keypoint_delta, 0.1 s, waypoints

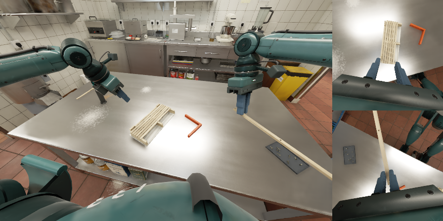R 273 265 295, 14 92 -36, -89 -4 -46, 10. L -184 274 392, 27 91 33, 78 0 -63, 40. Base. Head 14 42. Camera 556, 0 67 74, 100 0 0

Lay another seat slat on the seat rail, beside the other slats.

R501469513407508511429496517 L508516498539479479549497489 B500500500 E499500
